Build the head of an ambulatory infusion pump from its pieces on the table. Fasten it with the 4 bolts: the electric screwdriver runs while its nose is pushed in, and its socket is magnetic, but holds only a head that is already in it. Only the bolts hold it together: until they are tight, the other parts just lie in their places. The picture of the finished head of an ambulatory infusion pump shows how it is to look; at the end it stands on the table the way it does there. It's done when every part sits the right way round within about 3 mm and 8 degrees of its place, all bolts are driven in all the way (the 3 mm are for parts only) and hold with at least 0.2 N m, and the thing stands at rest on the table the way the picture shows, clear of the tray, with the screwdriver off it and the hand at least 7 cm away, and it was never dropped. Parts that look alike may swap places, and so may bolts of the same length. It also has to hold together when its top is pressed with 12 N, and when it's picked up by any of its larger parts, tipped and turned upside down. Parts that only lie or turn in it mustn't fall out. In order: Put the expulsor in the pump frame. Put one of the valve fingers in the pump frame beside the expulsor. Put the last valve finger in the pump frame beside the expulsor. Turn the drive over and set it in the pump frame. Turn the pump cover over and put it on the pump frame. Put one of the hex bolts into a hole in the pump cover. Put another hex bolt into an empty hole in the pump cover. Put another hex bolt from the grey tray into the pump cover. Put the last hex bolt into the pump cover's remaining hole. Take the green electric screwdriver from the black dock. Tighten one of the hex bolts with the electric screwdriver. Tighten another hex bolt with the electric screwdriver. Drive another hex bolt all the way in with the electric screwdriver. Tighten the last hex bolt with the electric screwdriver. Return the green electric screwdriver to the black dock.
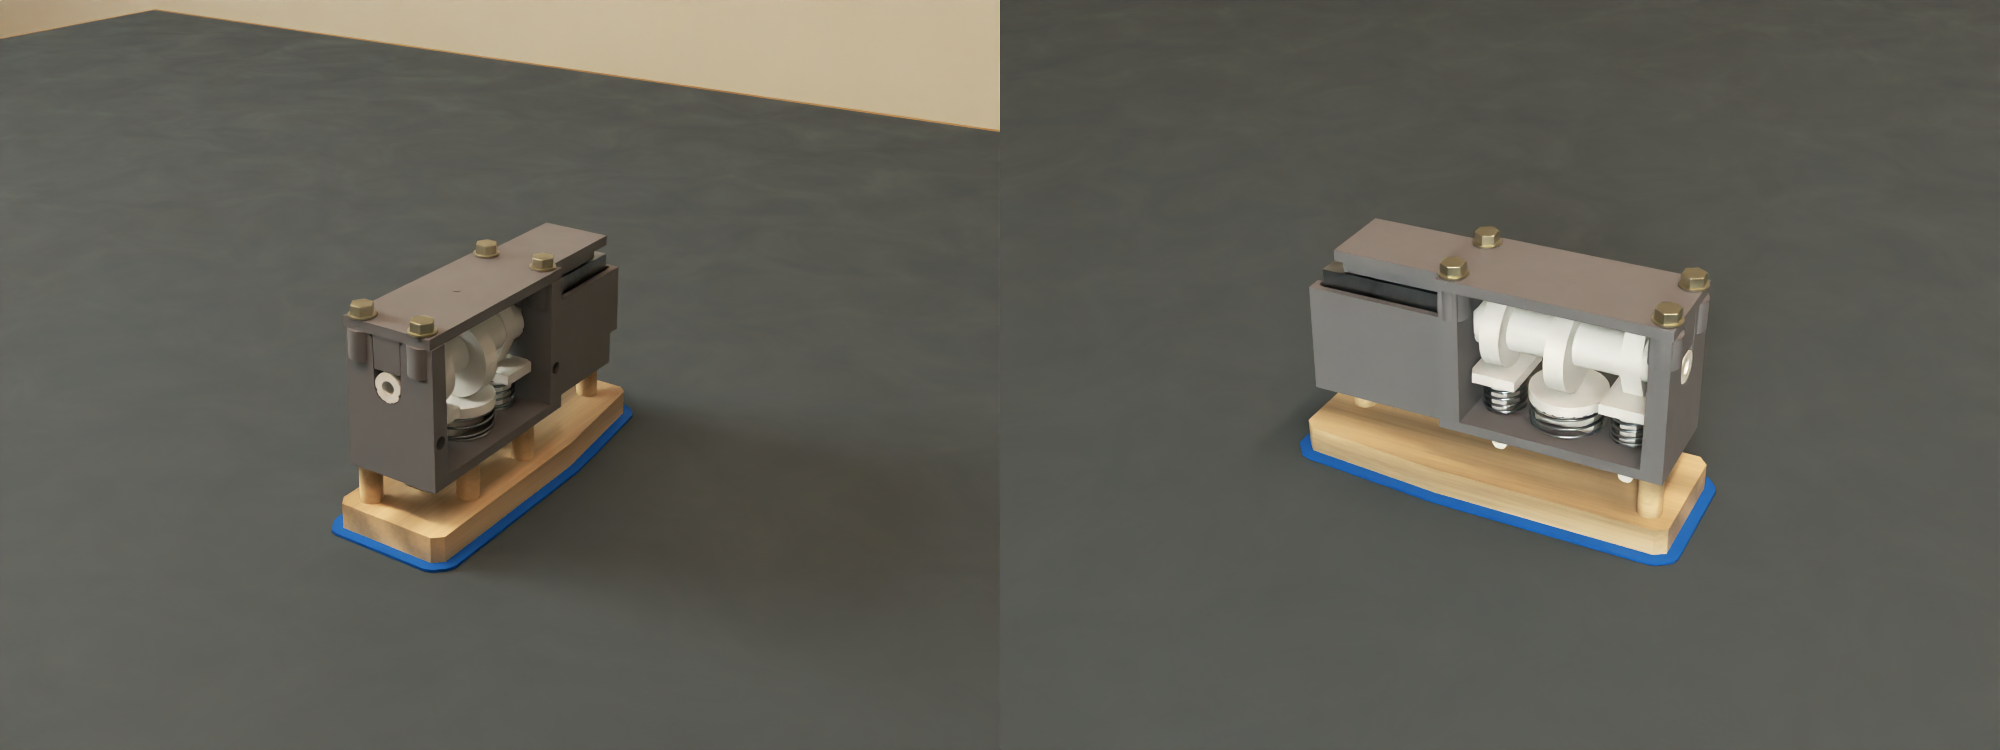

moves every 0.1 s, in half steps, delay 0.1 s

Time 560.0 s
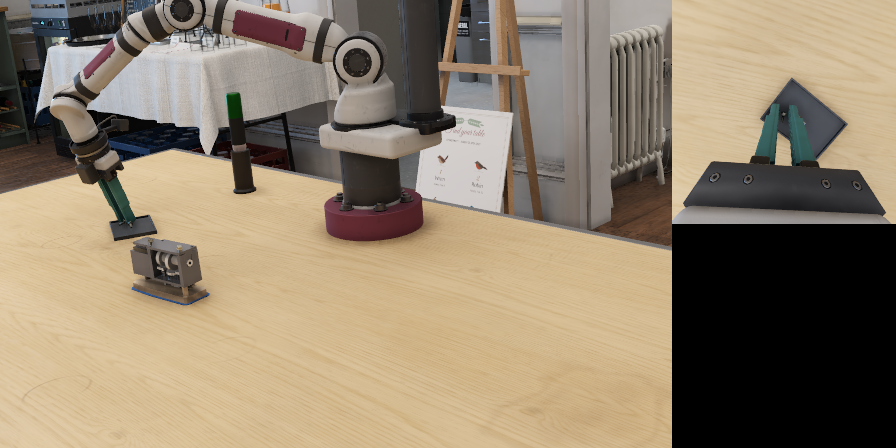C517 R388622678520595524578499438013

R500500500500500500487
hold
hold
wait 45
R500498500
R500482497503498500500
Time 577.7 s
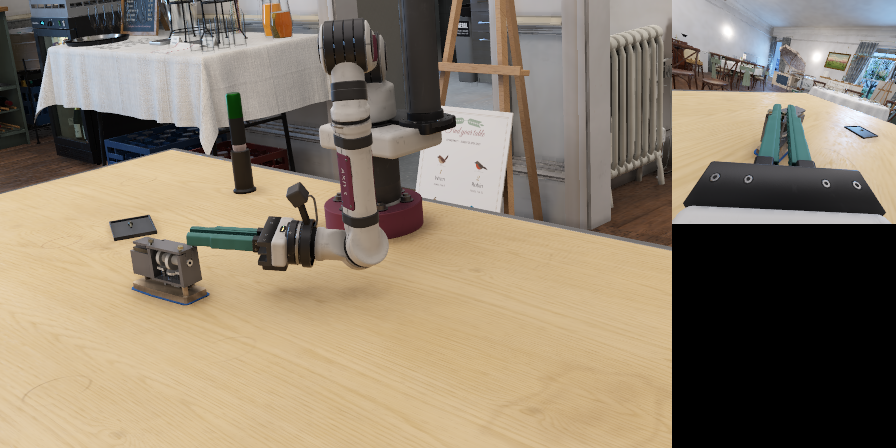C517 R437601575402489513515484598008

hold
hold
hold
hold
hold
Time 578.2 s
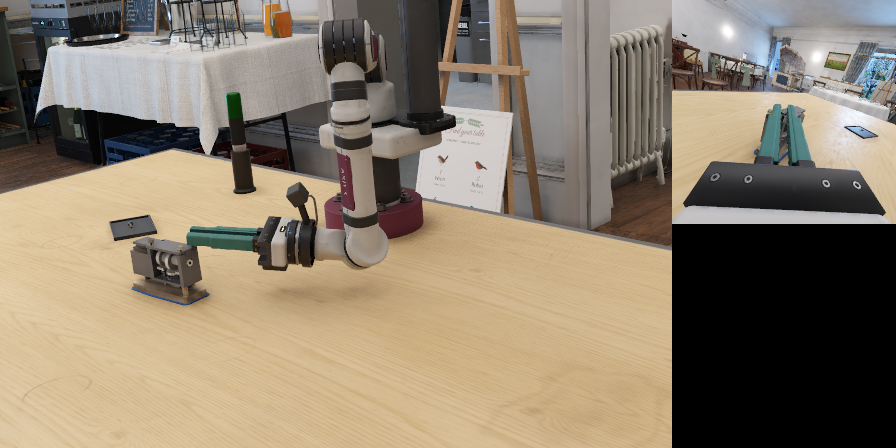C517 R437601575402489513515484598008

hold
hold
hold
hold
hold
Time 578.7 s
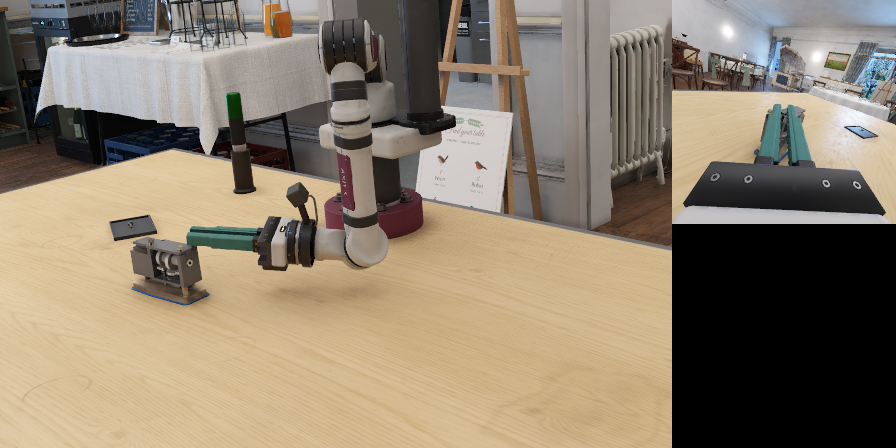C517 R437601575402489513515484598008

hold
hold
hold
hold
hold
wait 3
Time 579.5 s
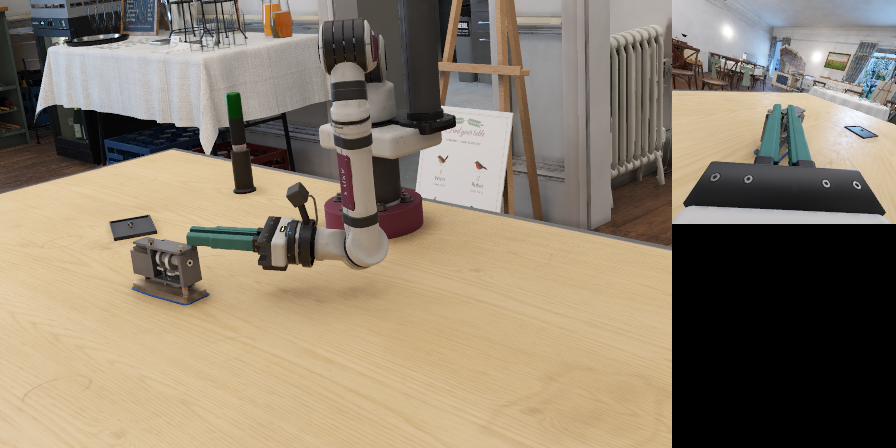C517 R437601575402489513515484598008

hold
hold
hold
hold
hold
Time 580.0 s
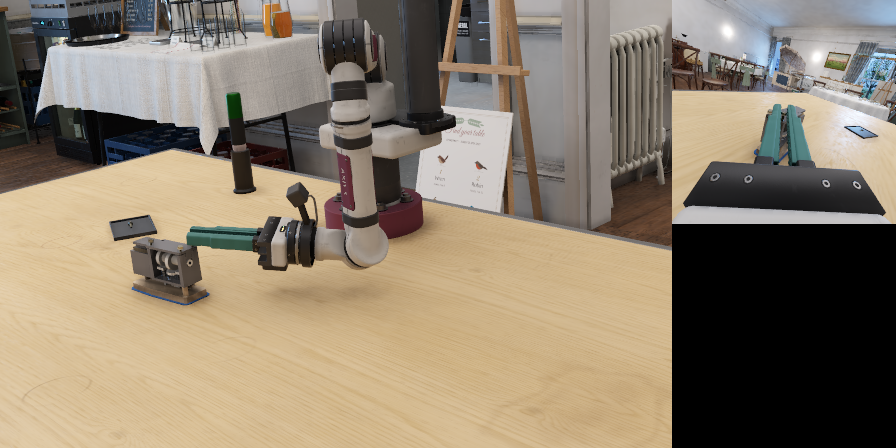C517 R437601575402489513515484598008

hold
hold
hold
hold
hold
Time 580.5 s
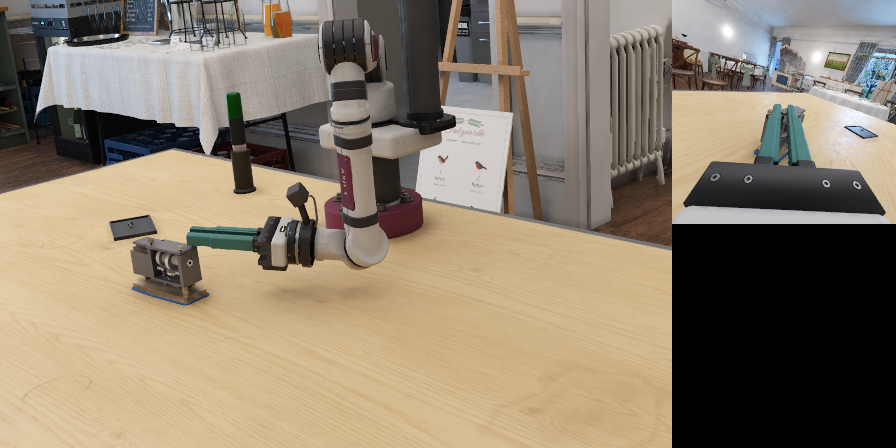C517 R437601575402489513515484598008

hold
hold
hold
hold
hold
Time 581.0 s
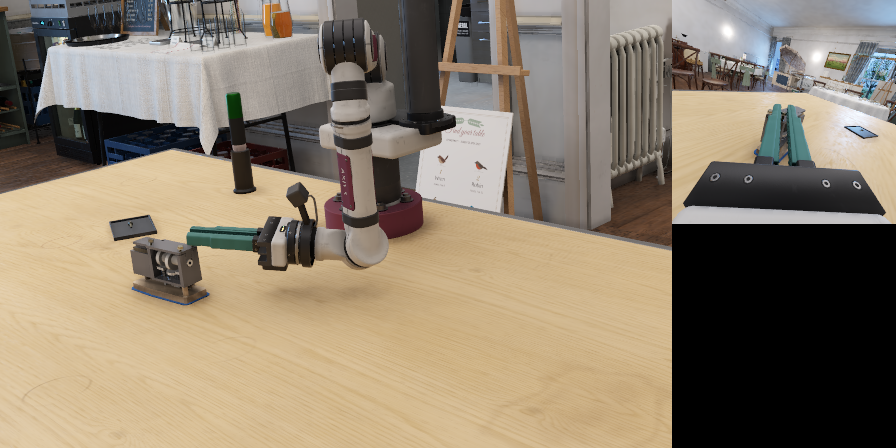C517 R437601575402489513515484598008

hold
hold
hold
hold
hold
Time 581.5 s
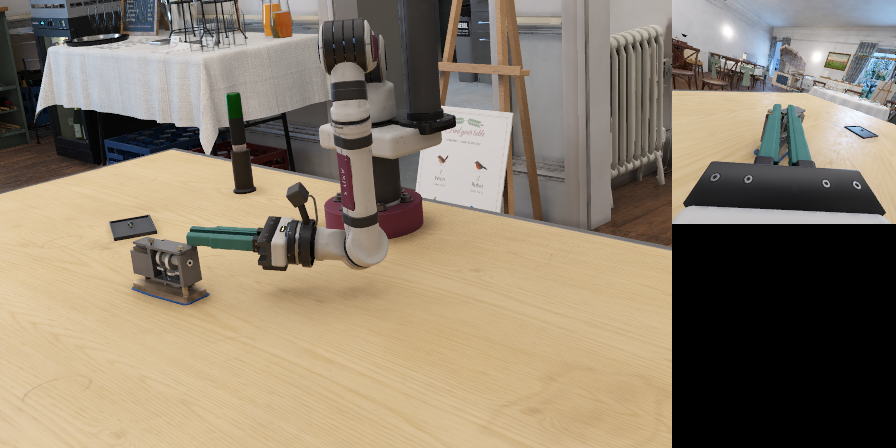C517 R437601575402489513515484598008

hold
hold
R499502499
R499504499
R499506499
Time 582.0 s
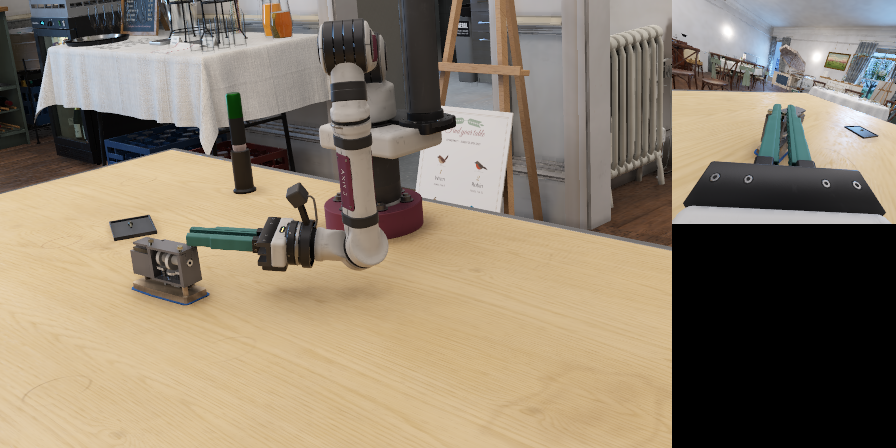C517 R437601575402489514515484597008

R500504500
R500502500
R500500500500500500514
R500500500500500500508
hold
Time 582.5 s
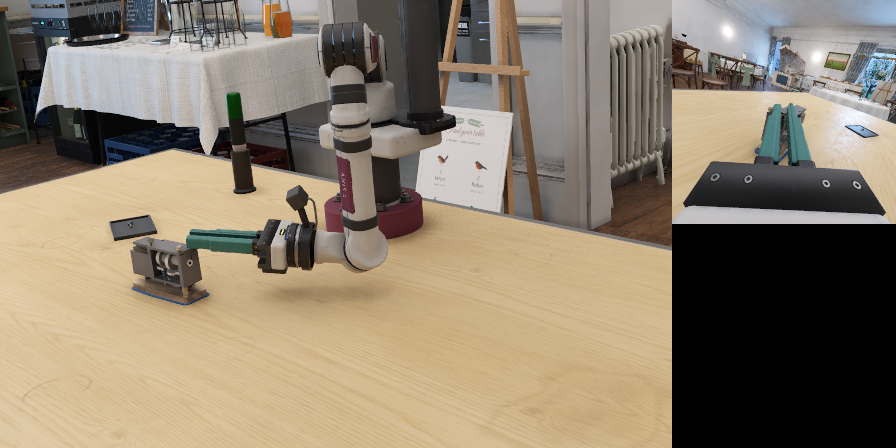C517 R437602575402489513515484597012

hold
hold
hold
hold
hold
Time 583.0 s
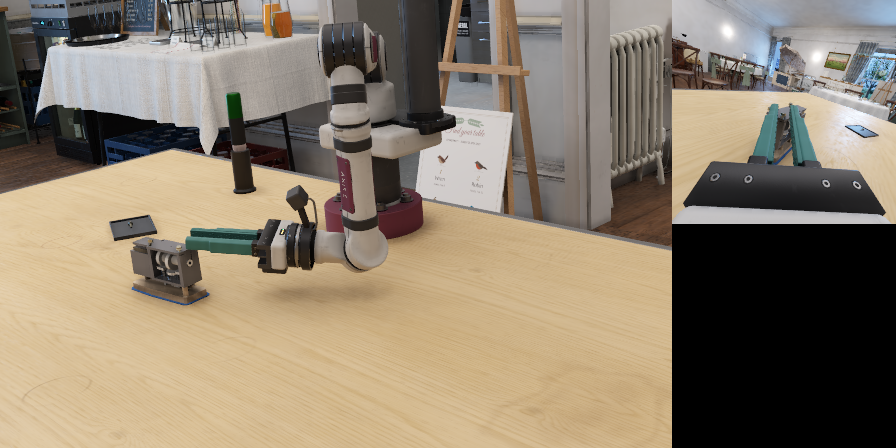C517 R437602575402489513515484597016

hold
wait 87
R500496500
R504480501
R504464504499504499500
R490462523493518490500
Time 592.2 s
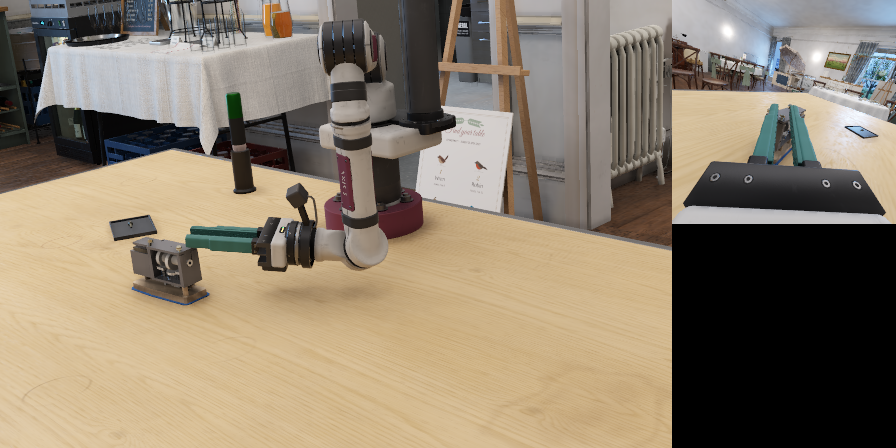C517 R437599575402489514515484597016

R469470545487534479500
R454486564482544472500
R449502573478548471500
R449512575475548468500
R450518574472546468500
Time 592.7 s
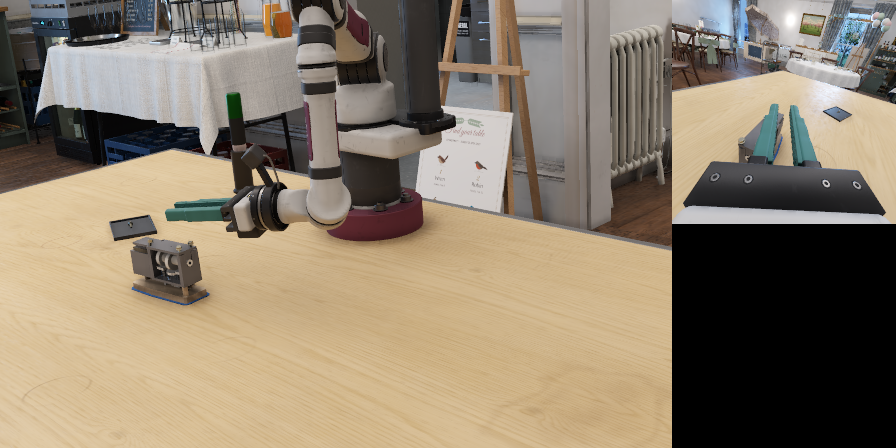C517 R427594589412514546545491589016

R455522578472544468500
R458526584472544466500
R456528585472540466500
R451530585472536468500
R448530588472532471500
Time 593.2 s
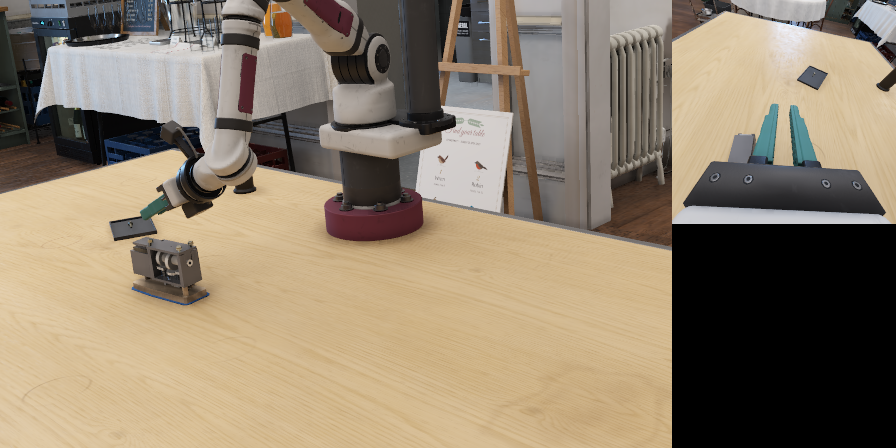C517 R413602613448554567575492565016

R447530592472528474500
R445528591471524476500
R444526587471520478500
R447526590471518481500
R452524592470518483500
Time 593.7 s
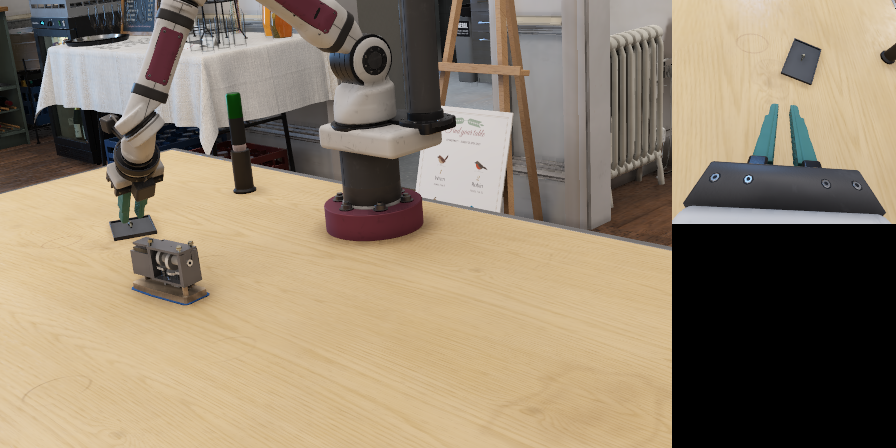C517 R400608634475577559585488551016

R462518593468518487500
R471514596467518491500
R481510597466518496500
R488508595465518497500
R493510589468518503500
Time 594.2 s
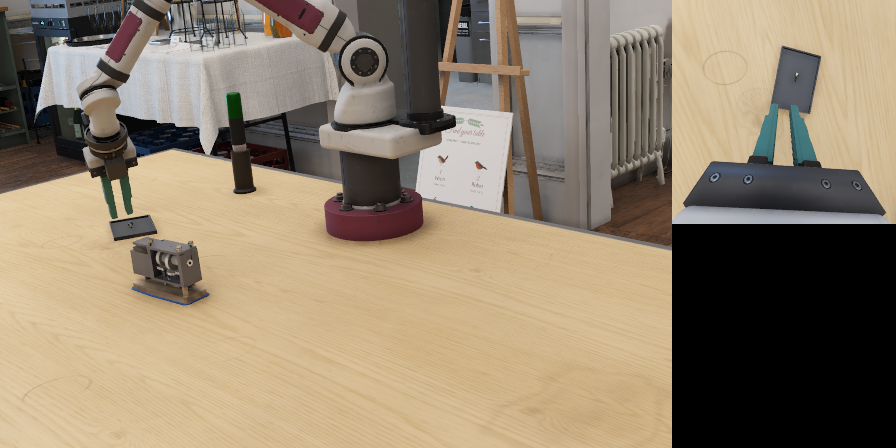C517 R391612658493593536592492538016

R497518577473516505500
R500530547486510503500
R499536518496502502500
R499524504
hold
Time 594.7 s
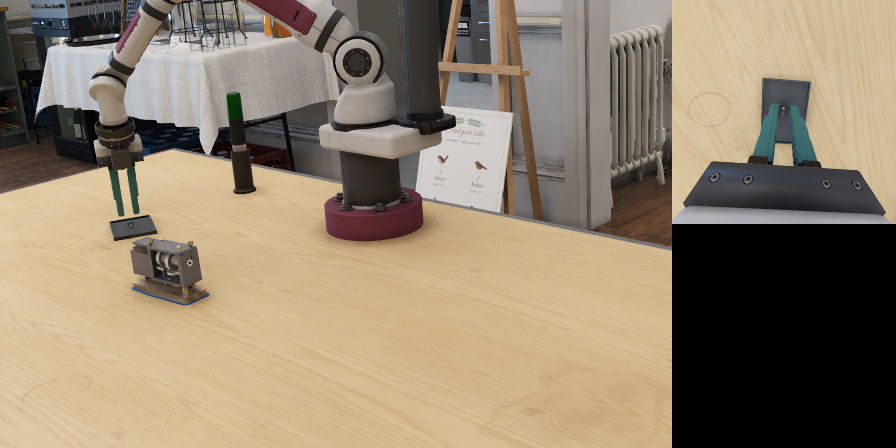C517 R391619672494598520595499531016

hold
hold
hold
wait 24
R500504500500502500500
R499514501
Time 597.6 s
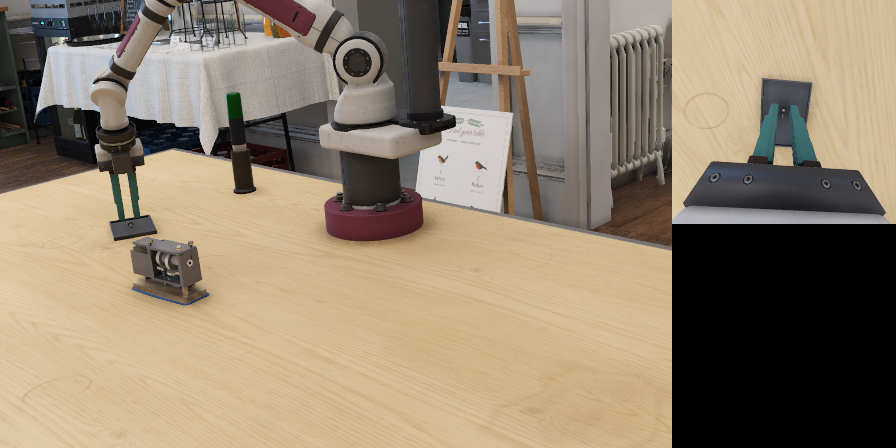C517 R390619672494598521595499531016

R497520503500502500500
R497516503500502500500
R499510501
hold
hold
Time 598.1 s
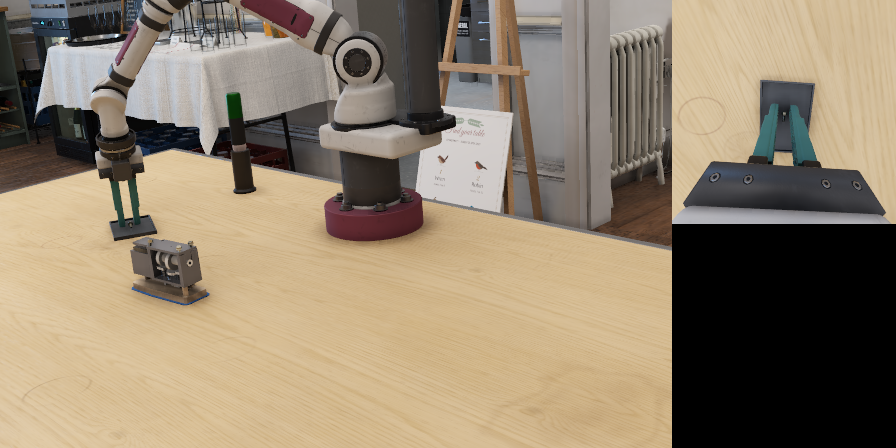C517 R390622672494598521596499529016

hold
R499500501500500500484
hold
hold
hold
hold
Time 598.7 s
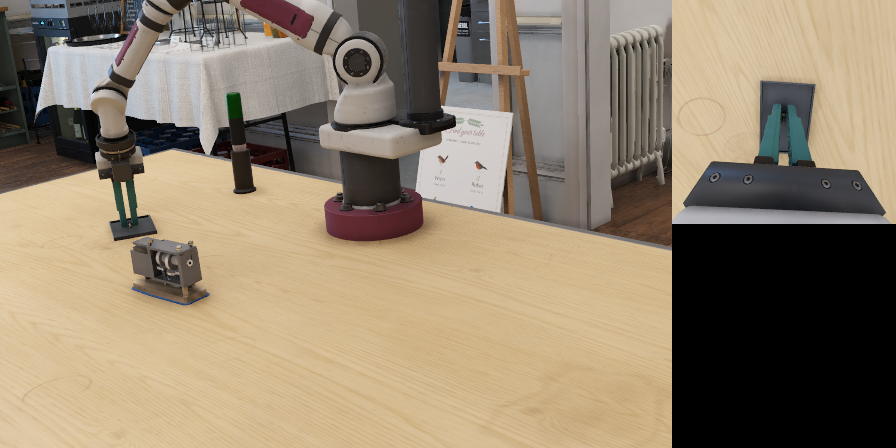C517 R390622672494598521596499529008

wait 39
R501494499500502500500
R506476497500504500500
R512464490497512497500
R530466476494530492500
R547476464491546486500
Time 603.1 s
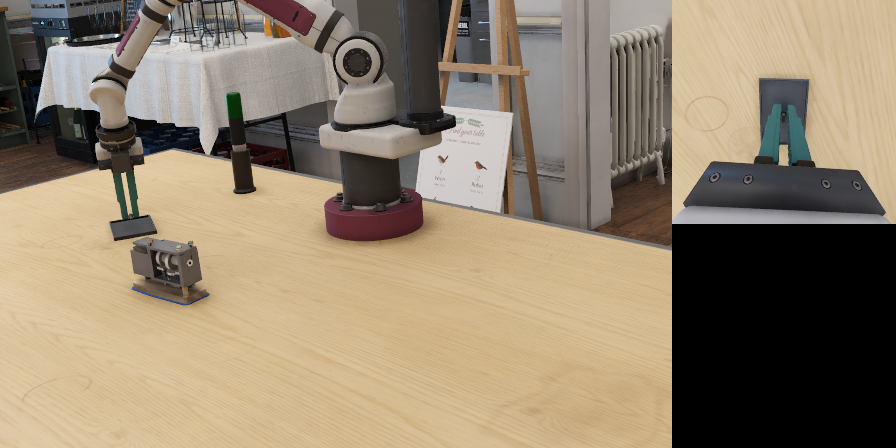C517 R393616670498598520598498518008

R555486456488556483500
R556490448488560481500
R553492446489560479500
R550492443491558478500
R545492440492558476500
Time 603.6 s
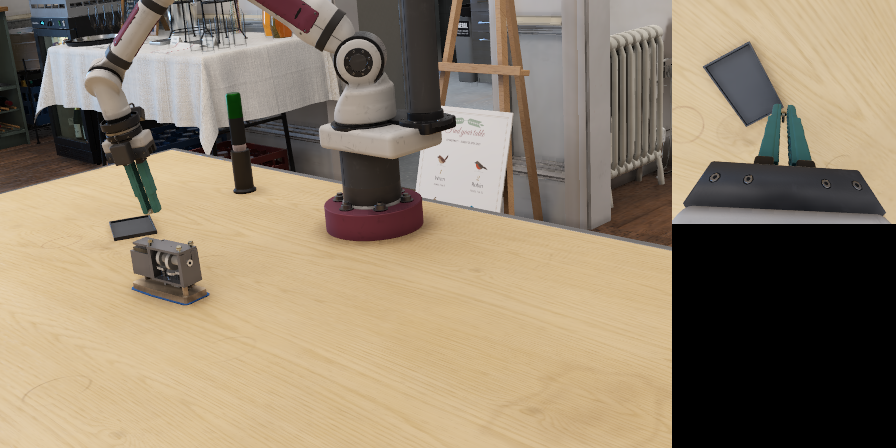C517 R407613657521598506593482468008

R540490439491558475500
R537488436491558475500
R534488434491558472500
R529490434490558469500
R523490431489556471500
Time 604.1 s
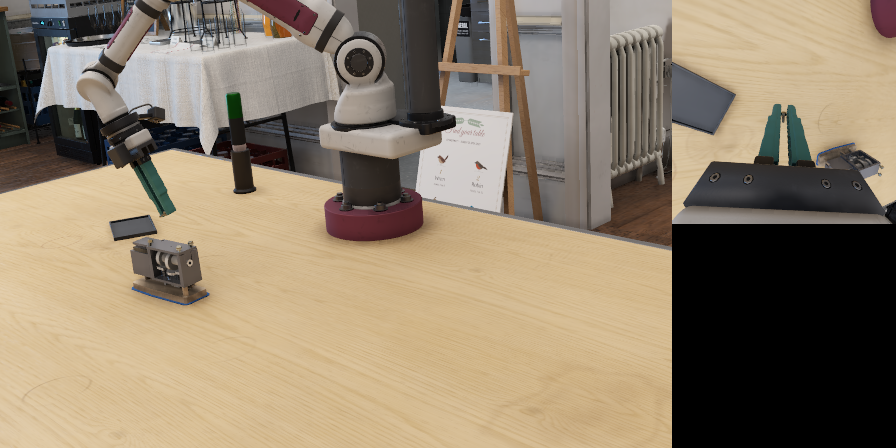C517 R416611641541590484558461429008

R517488431488554469500
R513486433486554468500
R506488435486554468500
R503488438485554467500
R501484441485552464500
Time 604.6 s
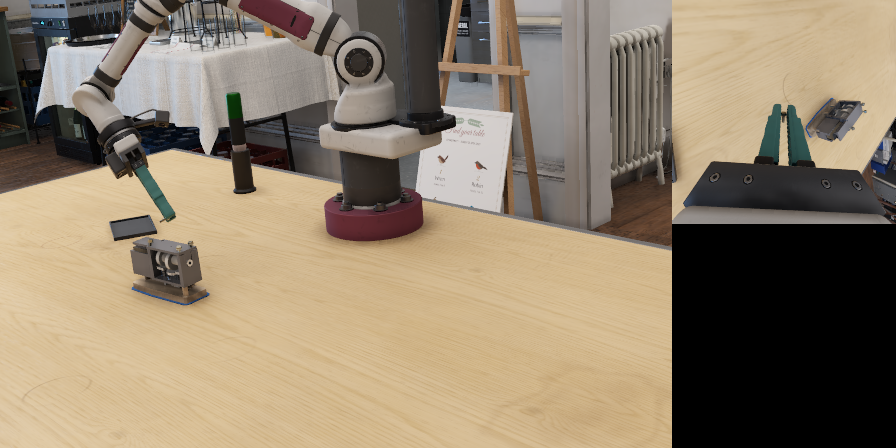C517 R420607623549571450500443418008

R501482441483550462500
R502480439482548461500
R502478439482544458500
R505474439483542454500
R506472440484540452500
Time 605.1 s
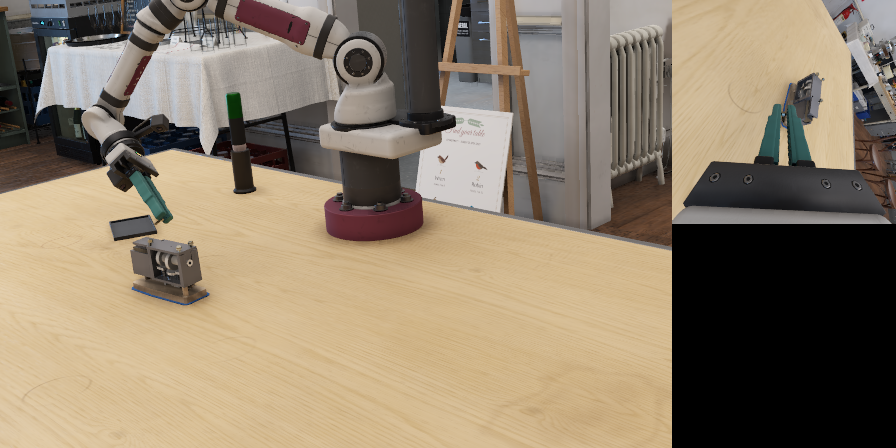C517 R421602609546547425452442434008

R508470442484540452500
R508470445484538450500
R508472450484534447500
R507474454484532447500
R505478456485530445500
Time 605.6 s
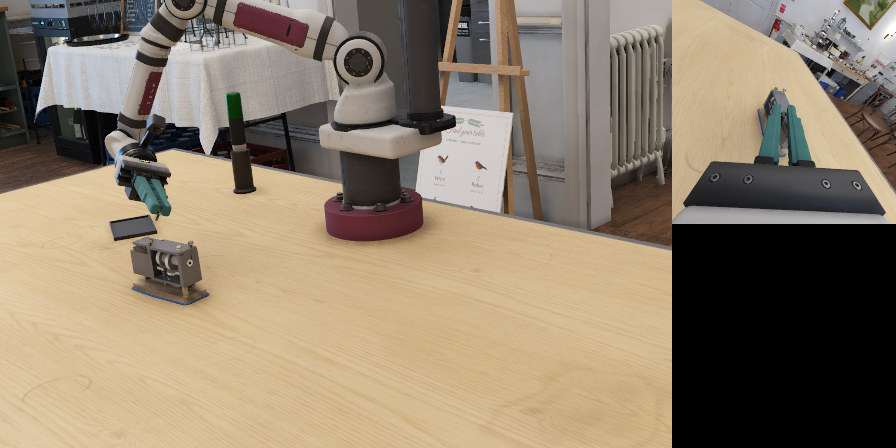C517 R424595595534518408413468462008

R504486460487528447500
R504498466488526451500
R503510473491522459500
R501524484495512476500
R501530493498504490500
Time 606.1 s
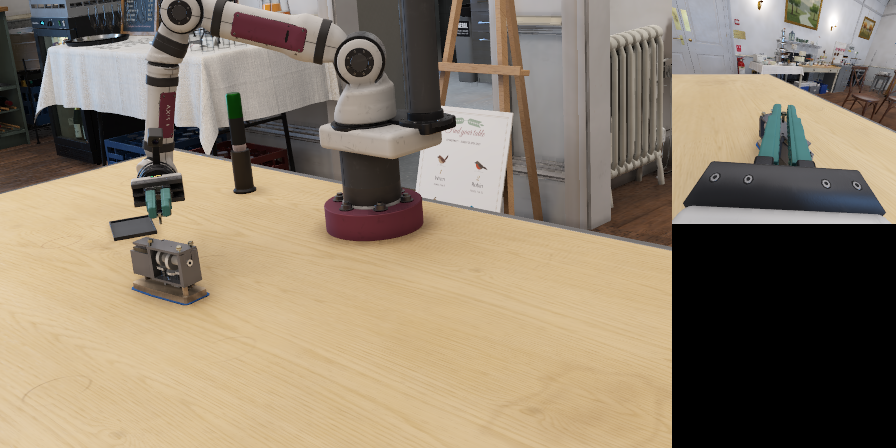C517 R426595586518500402402502482008

R500526497
R500516500
R499508501
hold
R500500500
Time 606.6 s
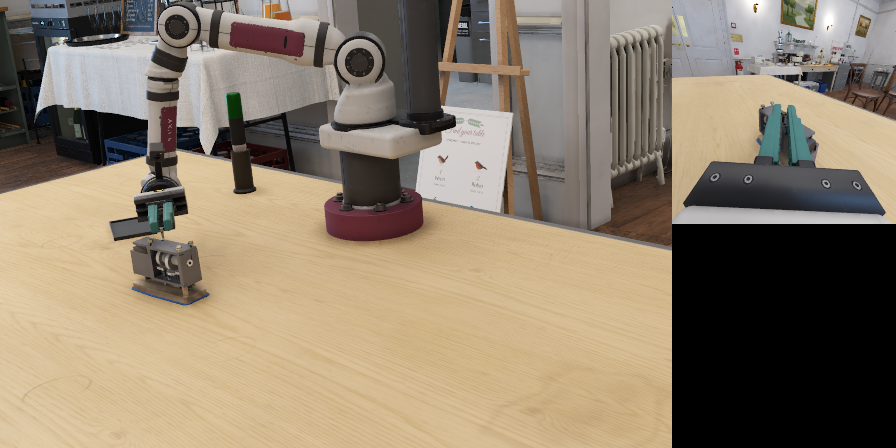C517 R426599586518500402402503482008

hold
hold
hold
hold
hold
hold
hold
hold
hold
hold
hold
hold
hold
hold
hold
hold
hold
hold
hold
hold
hold
hold
hold
hold
hold
hold
hold
hold
hold
hold
hold
hold
hold
hold
hold
hold
hold
hold
hold
hold
hold
hold
R500502500
R500504500
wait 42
R497500500
hold
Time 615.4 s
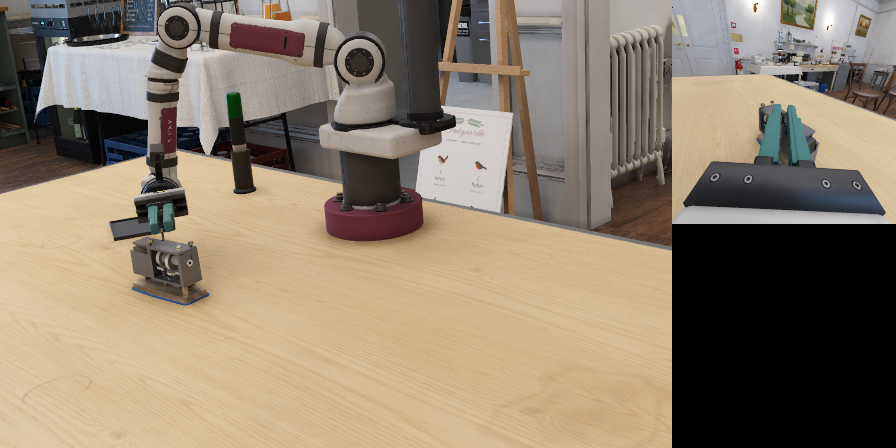C517 R426600586518500402402503482008

hold
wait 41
R501504499
R501506499
hold
R500500500501500499500
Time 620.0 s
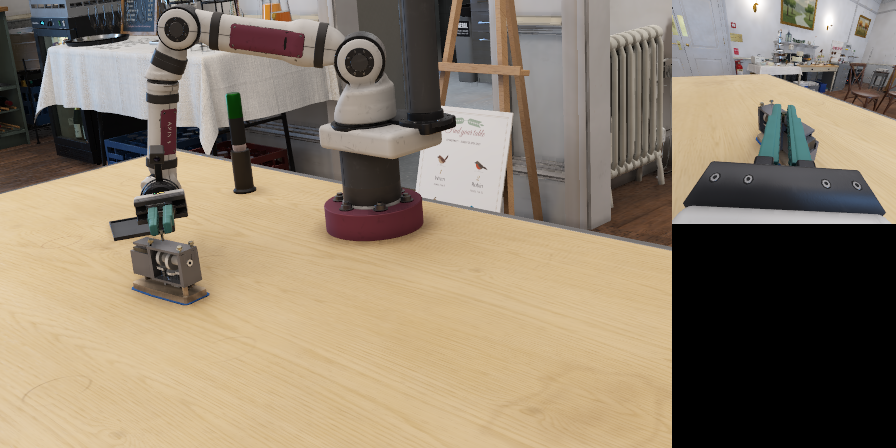C517 R425600586518500402402503482008

hold
hold
hold
hold
hold
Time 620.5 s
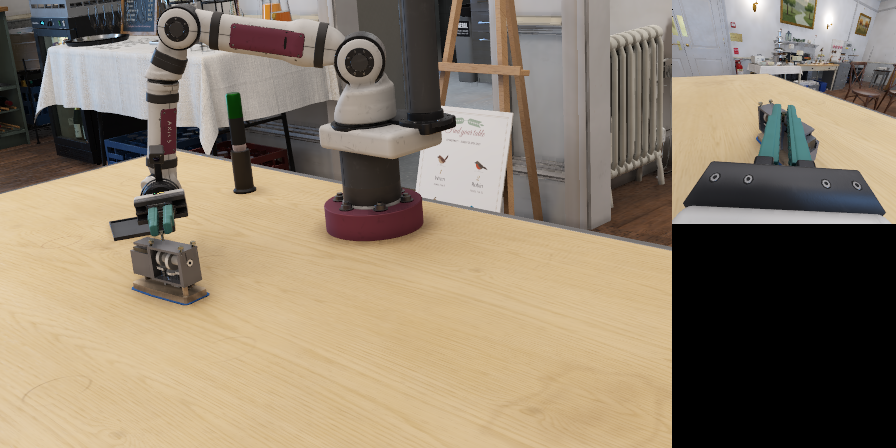C517 R425600586517500402402504483008

hold
hold
hold
hold
hold
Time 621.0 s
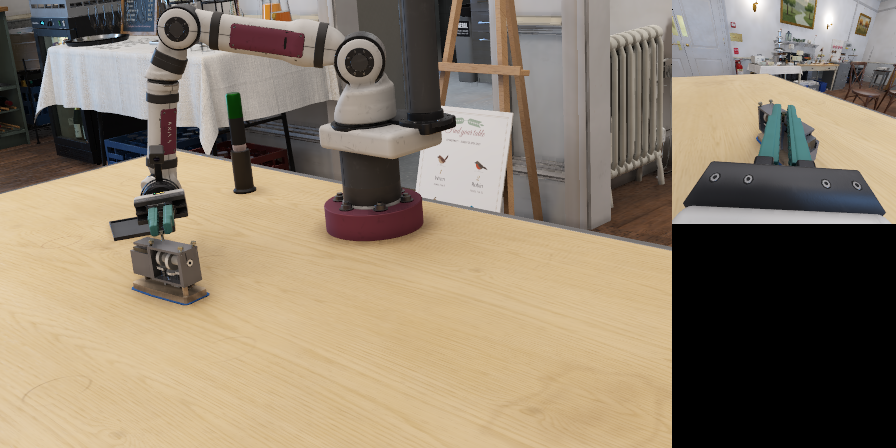C517 R425600586517500402402504483008

hold
hold
hold
hold
hold
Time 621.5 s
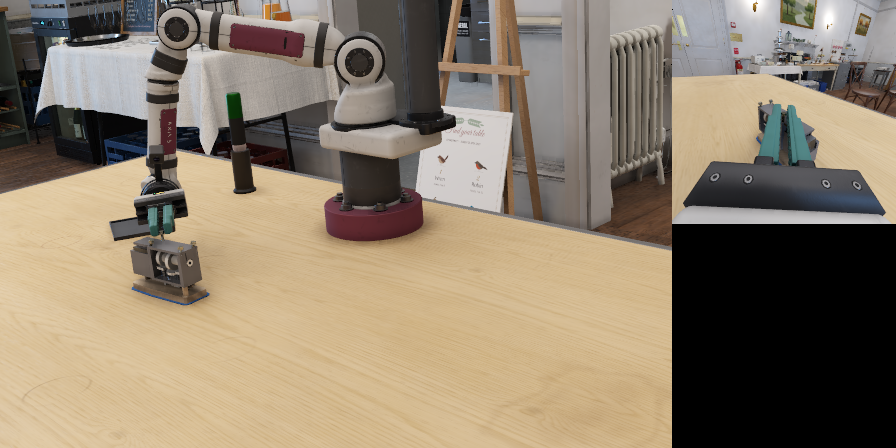C517 R425600586517500402402504483008

hold
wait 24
R500502500
R500506500
R500508500
R499506499
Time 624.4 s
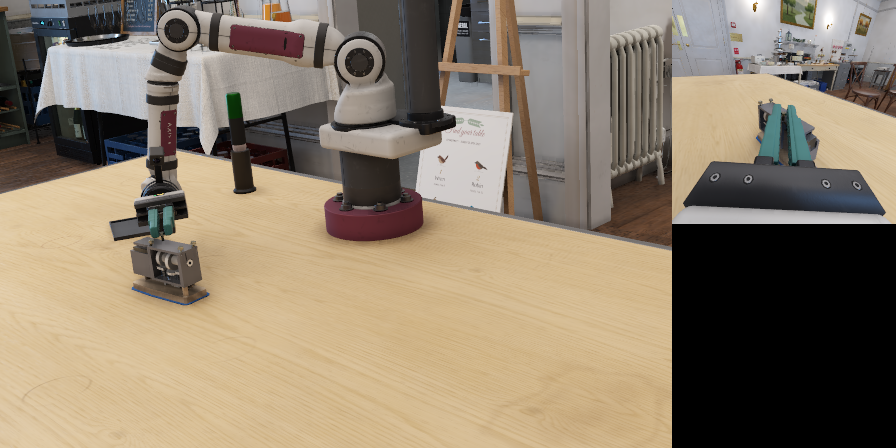C517 R425602586518500402402504482008

hold
R500502500500500500515
R500500500500500500507
hold
R500500500
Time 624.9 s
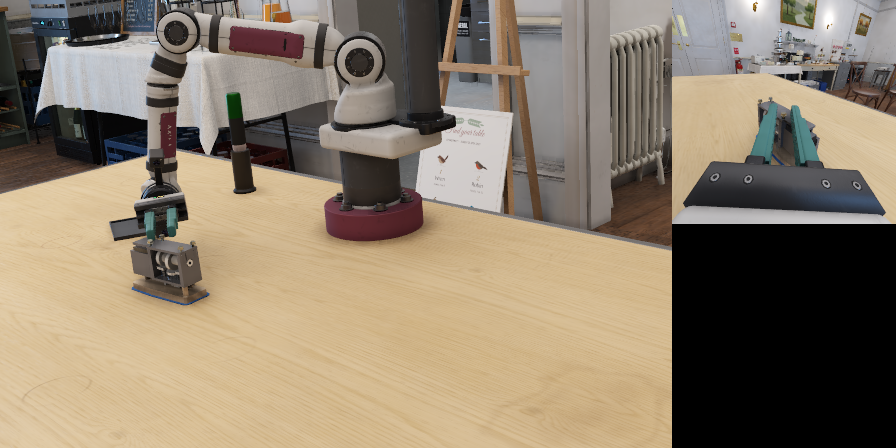C517 R425602586518500402402504482015

hold
hold
hold
hold
hold
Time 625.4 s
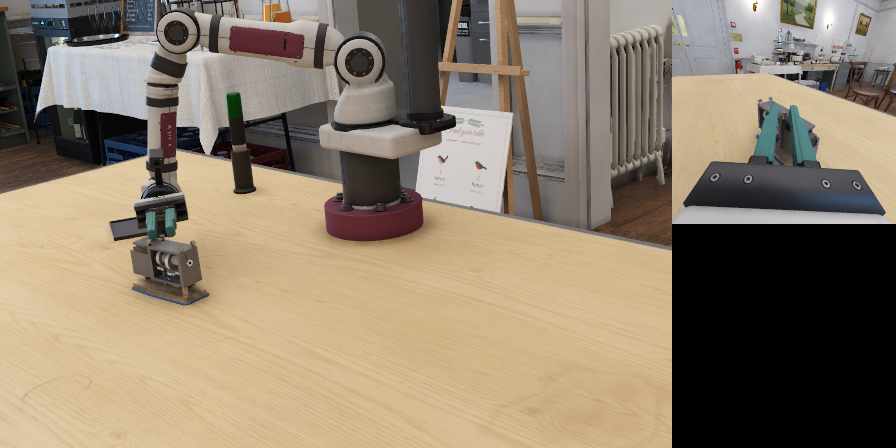C517 R425602586518500402402504482015

hold
hold
hold
hold
hold
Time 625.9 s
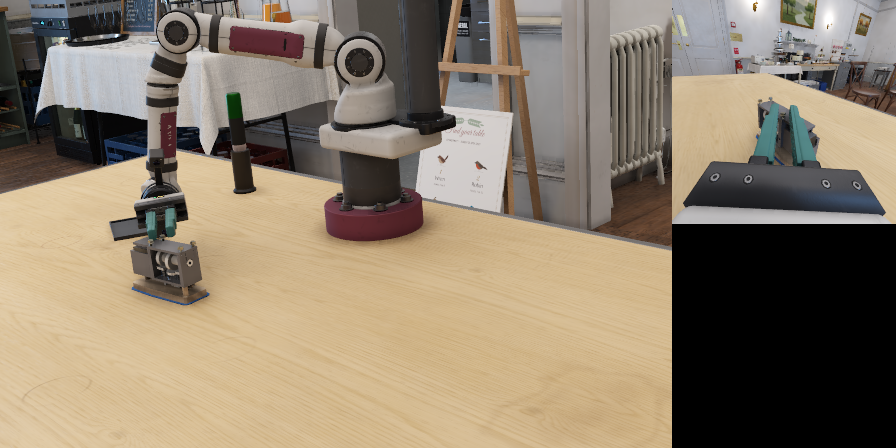C517 R425602586518500402402504482015

hold
hold
hold
hold
hold
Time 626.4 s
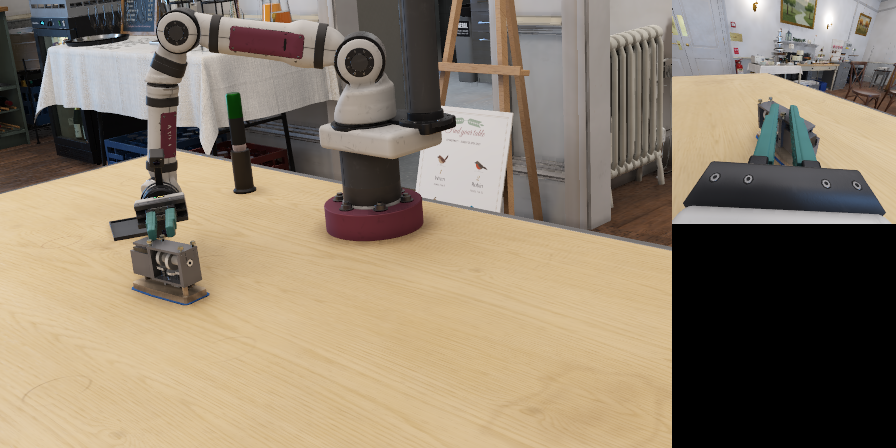C517 R425602586518500402402504482015

hold
hold
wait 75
R499488504
R498472511
R498462531506500503500
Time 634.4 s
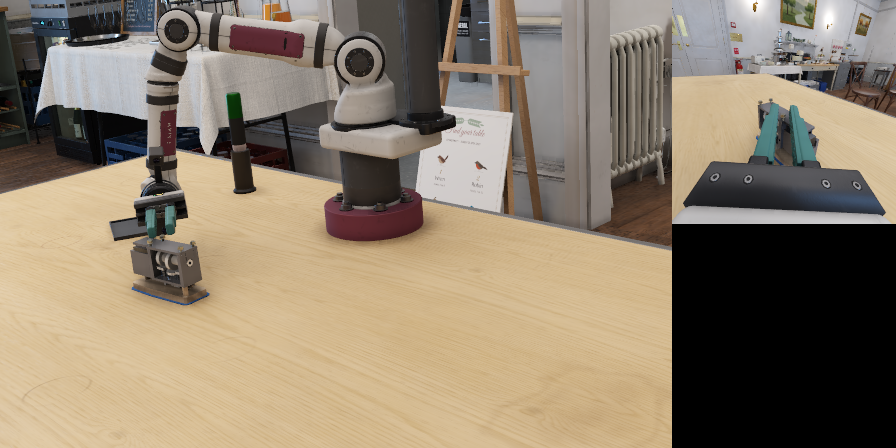C517 R425598588517501402402504483015

R503460558514496502533
R508468579521494503500
R510478594528494505500
R514486603531494507500
R514492606534494507500
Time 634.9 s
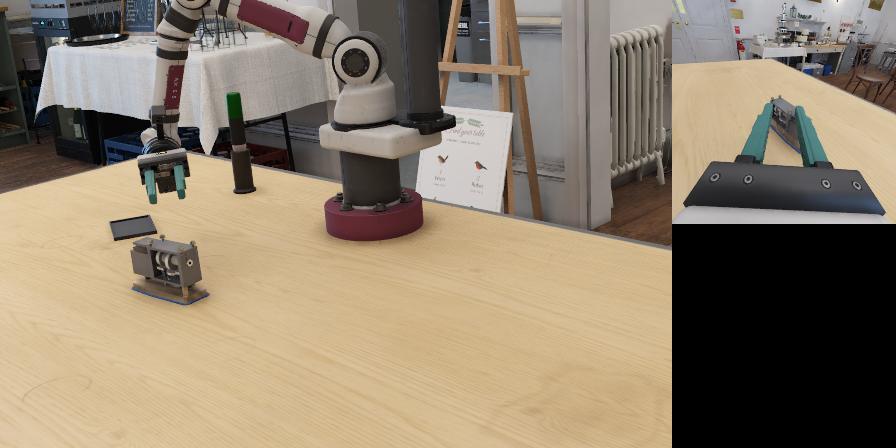C517 R427591611520524405402503481048

R515494604534494507500
R515492604533494506500
R515486604533496506500
R514482606534496507500
R512476607534496507500
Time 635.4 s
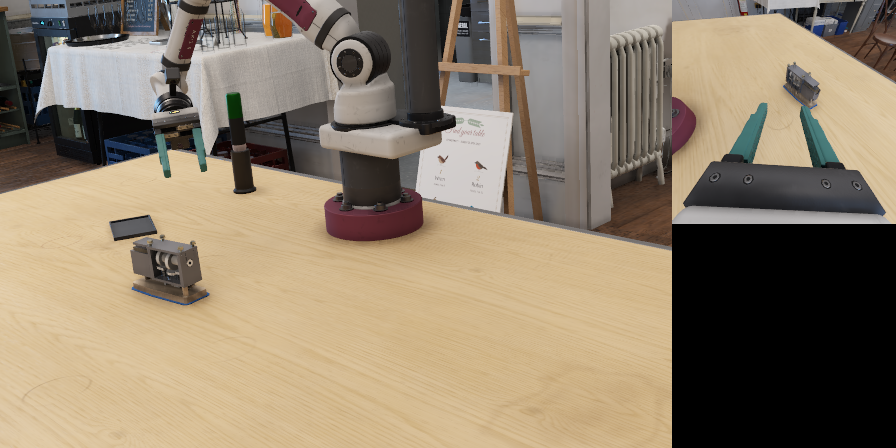C517 R430588636519550416402502479048

R514470606536498506500
R516468603536498506500
R518468601537498507500
R518470604537500507500
R517470608536500509500
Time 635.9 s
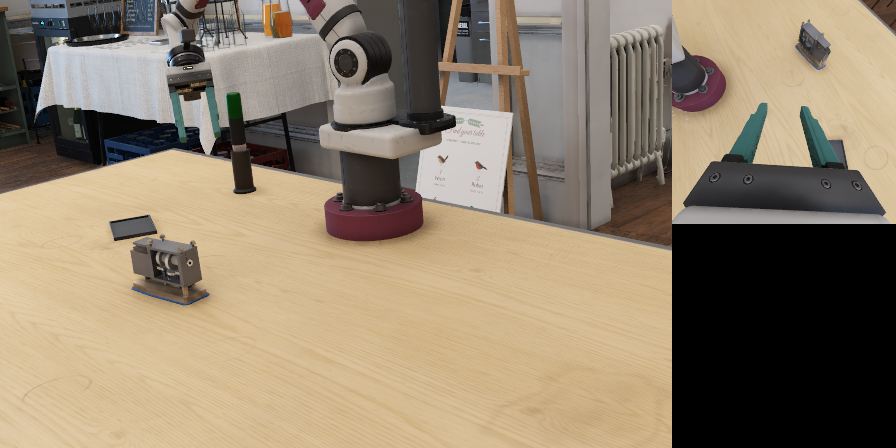C517 R433580664514575436402501480048

R517472611536498509500
R517472608539498509500
R517474608540498507500
R517474611540498507500
R515474610540500507500
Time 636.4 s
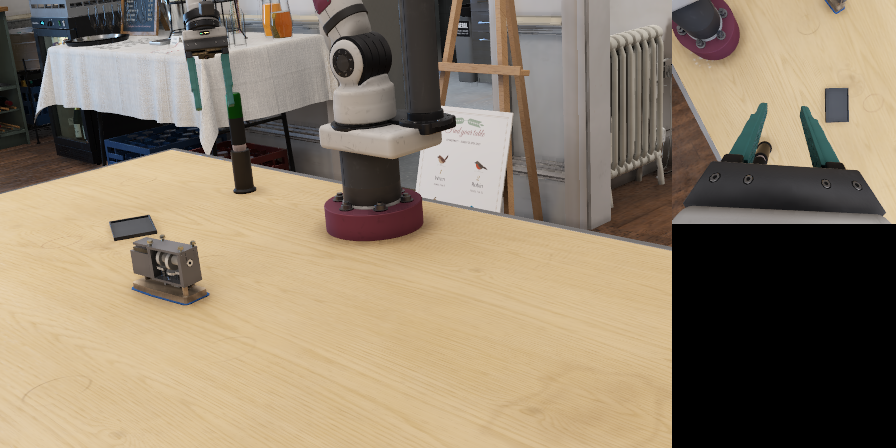C517 R437572693507593463402499479048

R514476606540500507500
R515474604540498507500
R519474603540498504500
R517496584533500503500
R511534556521500503500
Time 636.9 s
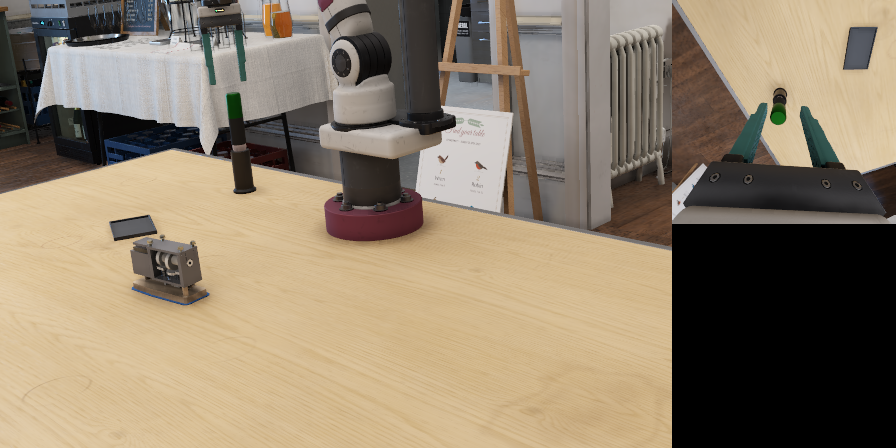C517 R441568720500600496402499479048

R504554528513500501500
R499550510
R499532501
hold
hold
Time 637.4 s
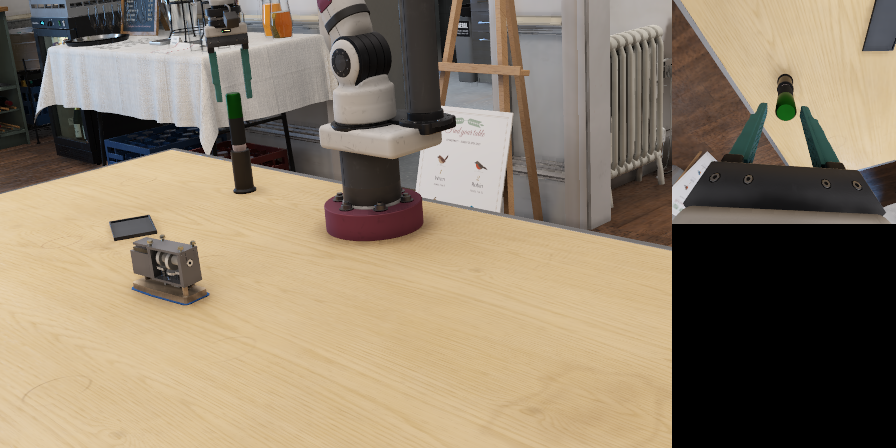C517 R441576722500600500402500479048

R499500499
hold
hold
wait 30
R500508500
R499522499499498501500
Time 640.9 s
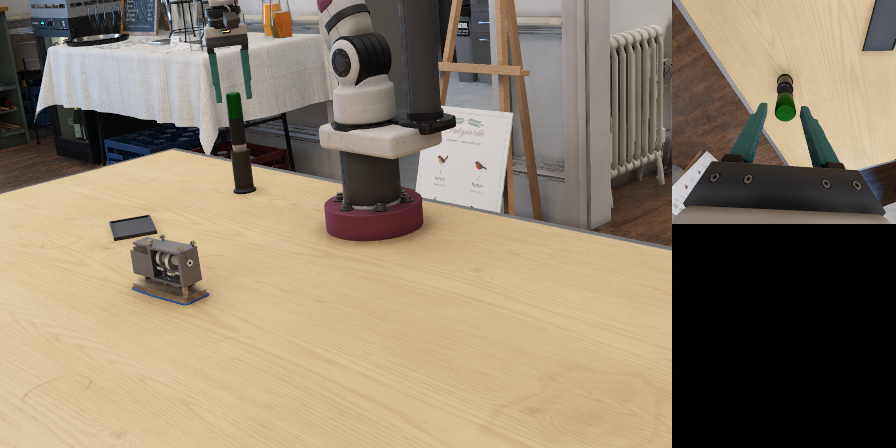C517 R441577722500600500402500479048

R497526500
R500520500
R500514500
R499508499
R497504500
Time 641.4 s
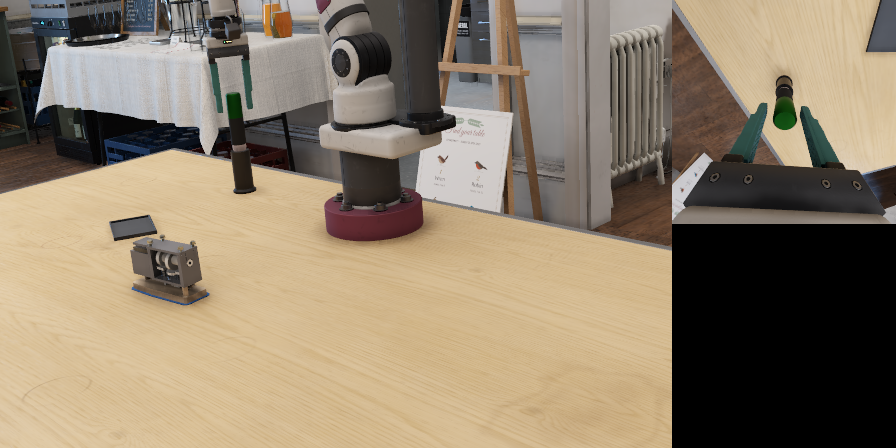C517 R441582721499600500402499478048

hold
hold
R500500500500498500460
R500500500500498500460
R500500500500500500460
R500500500500502500463
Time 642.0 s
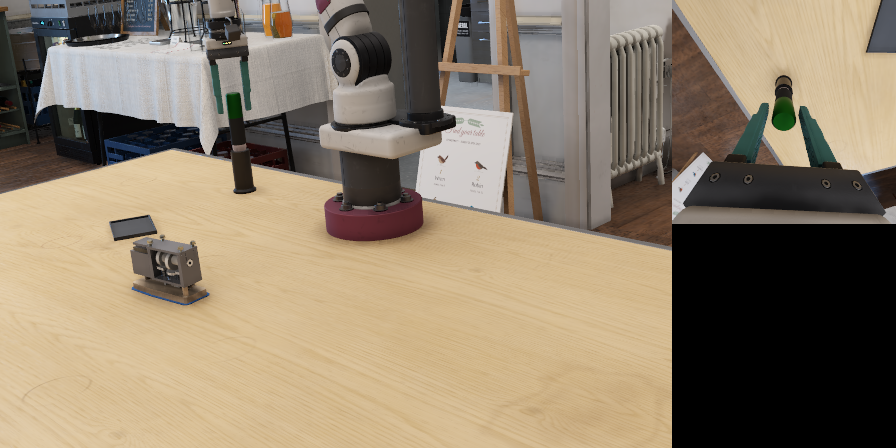C517 R440582721499600500403499477031

hold
hold
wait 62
R499490499
R500474497
R500448497
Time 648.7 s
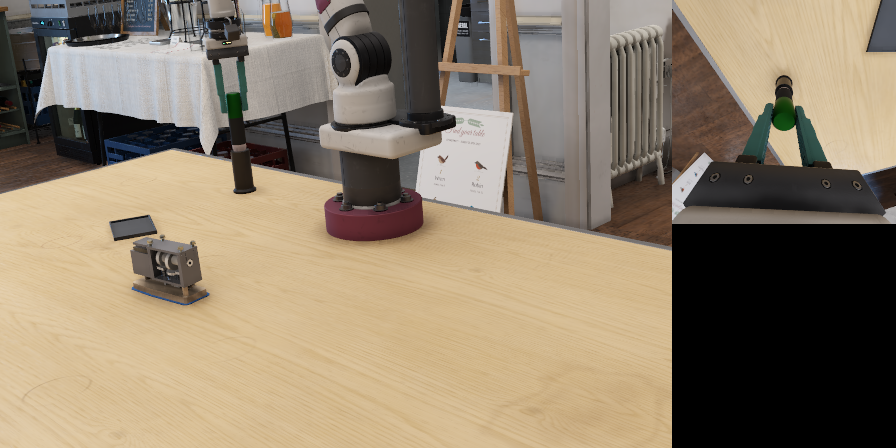C517 R440581721499600500403499478031

R500424500
R498412496
R498410485
R494428459
R483462424499504499500
